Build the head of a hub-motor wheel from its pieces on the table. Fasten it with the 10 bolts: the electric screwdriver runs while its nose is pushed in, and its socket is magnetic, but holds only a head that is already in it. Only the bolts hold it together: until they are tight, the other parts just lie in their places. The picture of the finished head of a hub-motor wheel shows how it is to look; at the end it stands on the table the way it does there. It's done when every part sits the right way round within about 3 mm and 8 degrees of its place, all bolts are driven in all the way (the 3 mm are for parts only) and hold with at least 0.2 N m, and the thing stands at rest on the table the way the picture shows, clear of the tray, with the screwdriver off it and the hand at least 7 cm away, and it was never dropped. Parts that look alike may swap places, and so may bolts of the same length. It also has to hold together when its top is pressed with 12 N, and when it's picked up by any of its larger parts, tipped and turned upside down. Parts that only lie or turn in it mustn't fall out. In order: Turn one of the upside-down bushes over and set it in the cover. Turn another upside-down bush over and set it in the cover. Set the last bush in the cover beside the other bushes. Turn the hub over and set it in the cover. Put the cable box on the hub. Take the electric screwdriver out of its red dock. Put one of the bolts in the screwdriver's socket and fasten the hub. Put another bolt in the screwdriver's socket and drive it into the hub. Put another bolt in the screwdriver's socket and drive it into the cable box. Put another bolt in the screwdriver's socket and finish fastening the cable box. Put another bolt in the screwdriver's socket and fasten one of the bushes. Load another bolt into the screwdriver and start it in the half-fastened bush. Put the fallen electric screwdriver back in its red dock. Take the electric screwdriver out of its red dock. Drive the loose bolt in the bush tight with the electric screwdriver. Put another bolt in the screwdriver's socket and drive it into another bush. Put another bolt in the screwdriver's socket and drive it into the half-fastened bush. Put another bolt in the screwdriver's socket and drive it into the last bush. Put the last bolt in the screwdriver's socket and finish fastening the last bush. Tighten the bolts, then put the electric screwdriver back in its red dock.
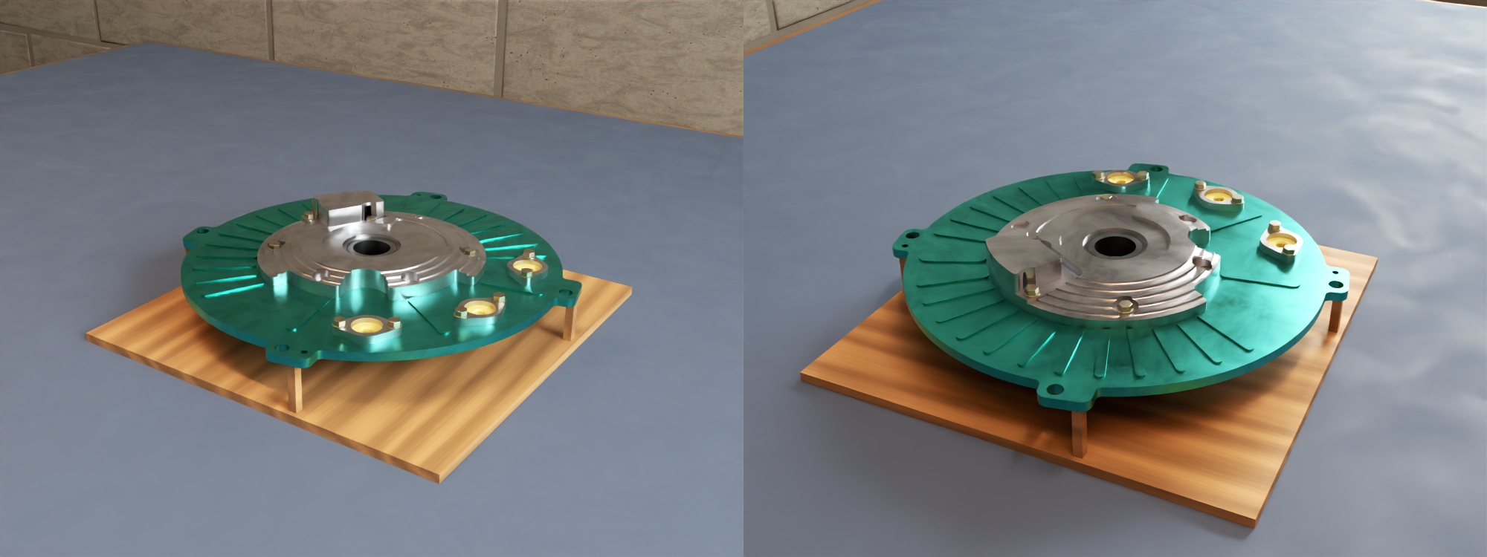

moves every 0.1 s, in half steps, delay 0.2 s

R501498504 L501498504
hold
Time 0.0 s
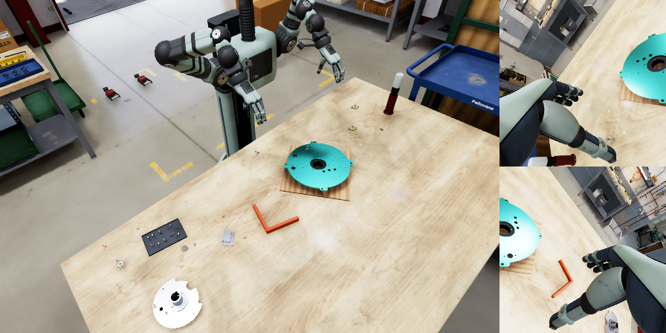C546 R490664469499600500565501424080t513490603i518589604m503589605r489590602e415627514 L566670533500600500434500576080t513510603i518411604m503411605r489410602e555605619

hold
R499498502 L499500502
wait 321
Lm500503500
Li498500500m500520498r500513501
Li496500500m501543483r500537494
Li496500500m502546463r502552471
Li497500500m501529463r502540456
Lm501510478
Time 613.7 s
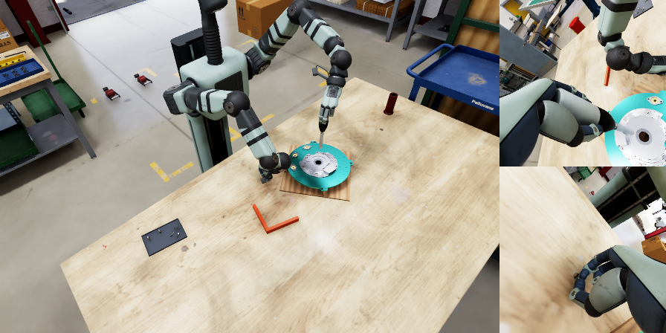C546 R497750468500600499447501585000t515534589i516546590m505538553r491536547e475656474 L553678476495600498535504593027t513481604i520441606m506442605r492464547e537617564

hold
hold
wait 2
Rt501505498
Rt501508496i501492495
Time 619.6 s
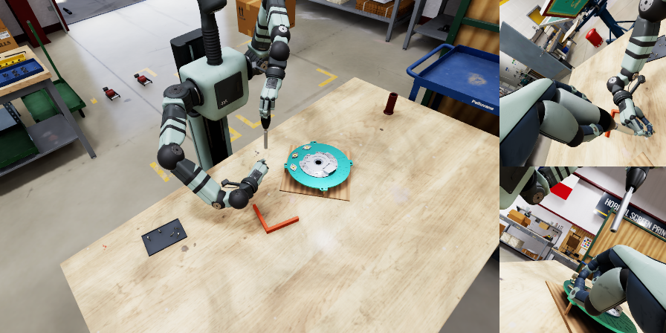C546 R493722459522559578559428537000t515534590i516545591m505537554r491535549e415683439 L499662465490598485526517595027t513481604i520441606m506442605r492464547e511604566

R499496497526516517500i501495497 L485494501497500501500e506498494
R496494499527514519500t500504498i501494496
R497494497527512519500t500505498r500500499 L499496504
R497496497527512519500t501506497i501493495m500501499
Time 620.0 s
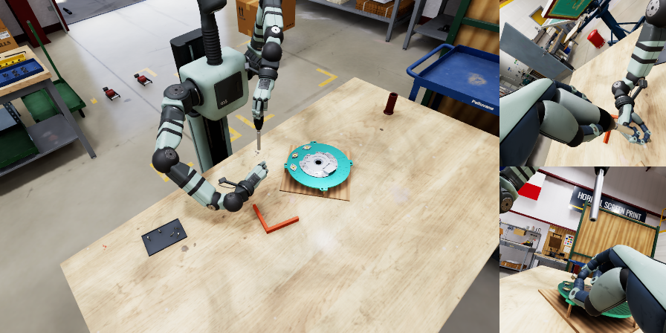C546 R493721458525547585570431518000t515534590i516545591m505536557r491535551e411686440 L494661464490598483525519595027t513481604i520441606m506442605r492464547e511603566

R495494496527510519500
R496494499527508519500t501507497i502492495r500500499
R497496501527508521500t501507496m500500499
R497494501527508521500t501508496i502491494r500501499
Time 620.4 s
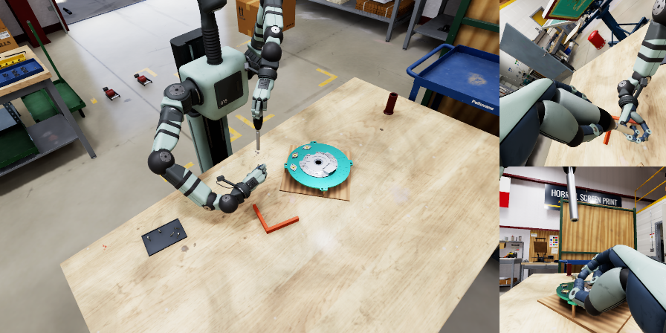C546 R492719457526530592582442496000t515534590i516545591m505537556r491535550e405689441 L494661464490598483525519595027t513481604i520441606m506442605r492464547e511603566

R496494501527506521500t501509496m500500498r500501499
R497496501527504521500t501509495i502490493r500501498
R499496502527504519500
R500496500527504521500t501509495
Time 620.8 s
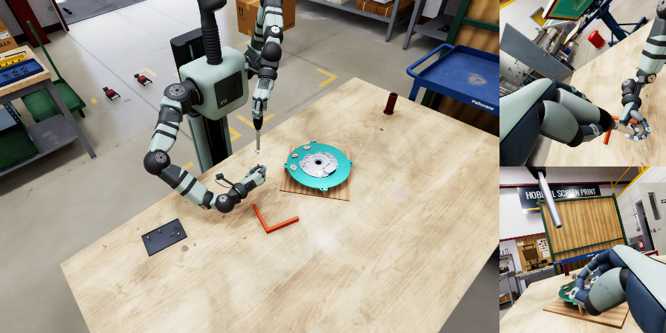C546 R492718457527517595589457482000t515534590i516545591m505537555r491536549e402689441 L494661464490598483525519595027t513481604i520441606m506442605r492464547e511603566

R497496501527502521500m500501499
R499494504527500521500
R500494506527498521500
R502494507524498518500
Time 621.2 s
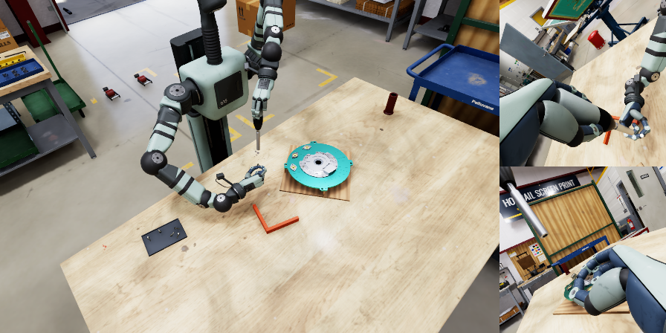C546 R492717456528501596593476473000t516534590i517545591m505538553r491536547e399690442 L494661464490598483525519595027t513481604i520441606m506442605r492464547e511603566

R501496509520500515500
R501494509515500511500
R499496508508498507500
R500496506503498503500
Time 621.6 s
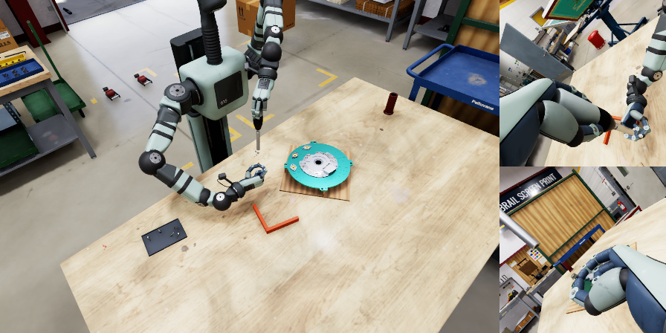C546 R492715457528487595596495471000t515534590i517545591m505538553r491536547e398690442 L494661464490598483525519595027t513481604i520441606m506442605r492464547e511603566

R501498504501500503500
hold
hold
hold
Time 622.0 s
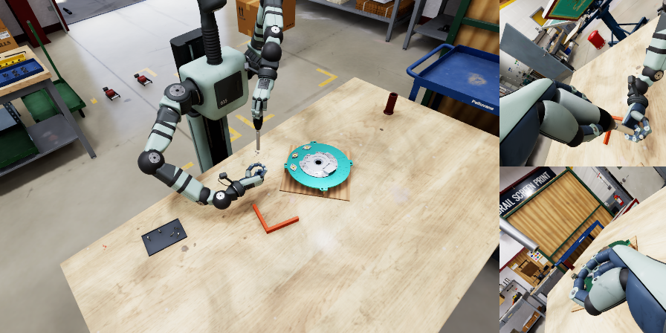C546 R492715458528484595596500472000t515534590i517545591m505538553r491536547e397689442 L494661464490598483525519595027t513481604i520441606m506442605r492464547e511603566

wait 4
Lm498514494
hold
hold
hold
Ri502489492
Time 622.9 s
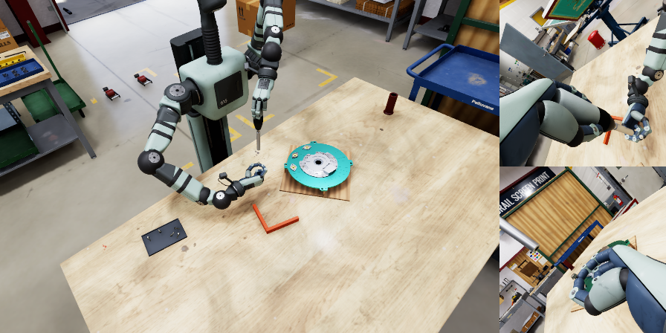C546 R492715458528484595596500472000t515534590i517545591m505538553r491536547e397689442 L494661464490598483525519595027t513481604i519441606m504442605r492464547e511603566

hold
hold
hold
Lt502470489
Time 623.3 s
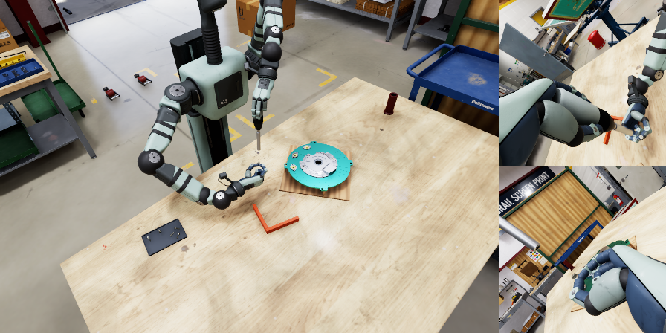C546 R492715458528484595596500472000t515534590i516545591m505538553r491536547e397689442 L494661464490598483525519595027t513481604i519441606m504442605r492464547e511603566

hold
hold
hold
hold
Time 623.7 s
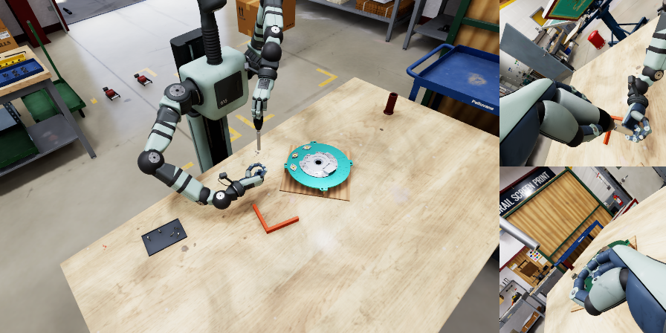C546 R492715458528484595596500472000t515534590i516545591m505538553r491536547e397689442 L494661464490598483525519595027t513481604i519441606m504442605r492464547e511603566

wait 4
Lt502470489
hold
hold
hold
L501498504
L501502503
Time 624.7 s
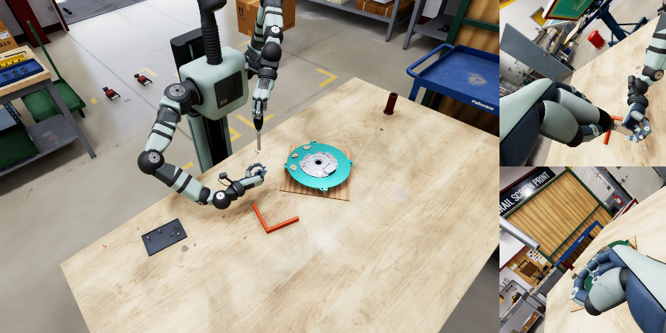C546 R492715458528484595596500472000t515534590i516545591m505538553r491536547e397689442 L494661464490598483525519595027t512481604i519441606m504442605r492464547e511603566

L500508500501502498500
L499516496501506498500
L498522493500506500500
L500526494500508500500
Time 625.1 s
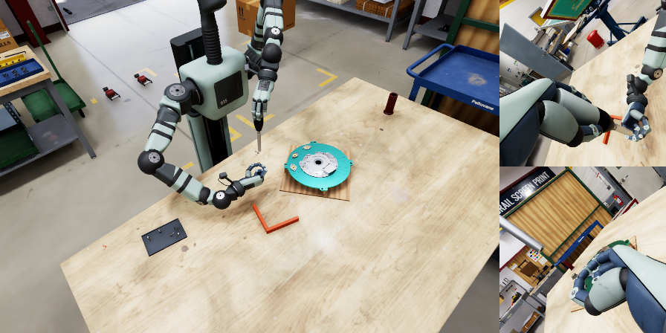C546 R492715458528484595596500472000t515534590i516545591m505538553r491536547e397689442 L494663464490598484526518595027t512481604i519441606m504442605r492464547e511604565

L499526496501508498500t502470489
L499522497501506498500
L498516499499506497500
L499510502m501514495
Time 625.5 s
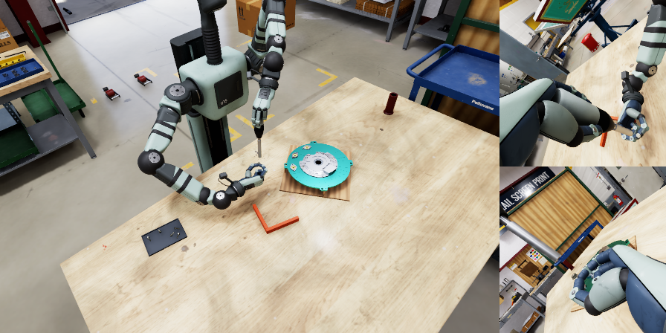C546 R492715458528484595596500472000t515534590i516545591m505538553r491536547e397689442 L494670461490598485532517593027t512481604i519441606m504442605r492464547e513606560

L501504503500502500500
hold
hold
hold
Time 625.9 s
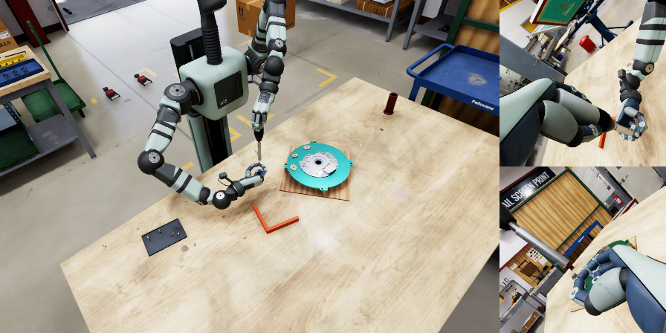C546 R492715458528484595596500472000t515534590i516545591m505538553r491536547e397689442 L494672461491598485534517592027t511481604i519441606m505442605r492464547e513606559

hold
hold
hold
Lt504470489
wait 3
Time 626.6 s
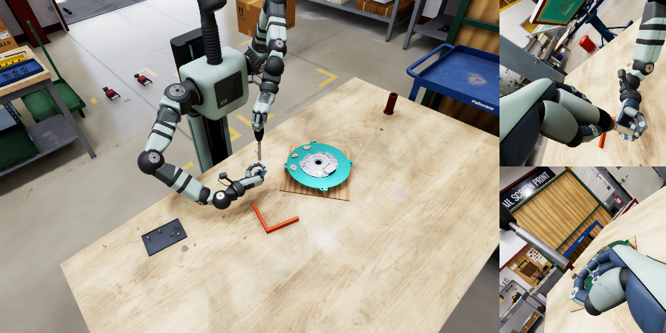C546 R492715458528484595596500472000t515534590i516545591m505538553r491536547e397689442 L494672461490598485534517592027t511481604i519441606m506442606r492464547e514606559

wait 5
Lt504470489
hold
hold
hold
hold
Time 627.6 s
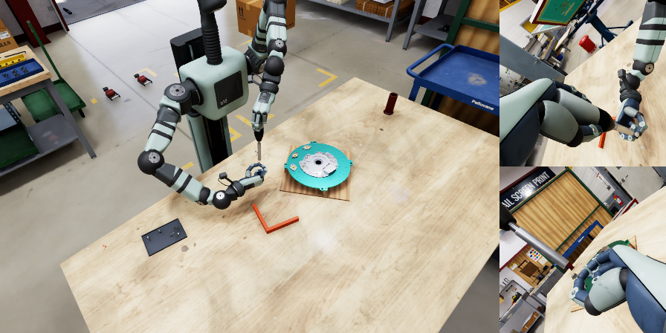C546 R492715458528484595596500472000t515534590i516545591m505538553r491536547e397689442 L494672461490598485534517592027t512481604i519441606m506442606r492464547e514606559

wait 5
Lt504470489
hold
hold
hold
hold
